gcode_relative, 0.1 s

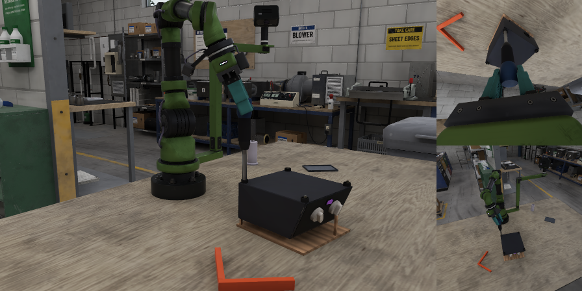R 317 -95 291, 35 24 -91, -55 84 1, 34. Camera 821 -805 378, -62 76 -20, 77 64 0

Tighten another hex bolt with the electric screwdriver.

G91 G1 X0.0 Y0.0 Z-0.7 A0.0 B0.0 C0.0 S0.9
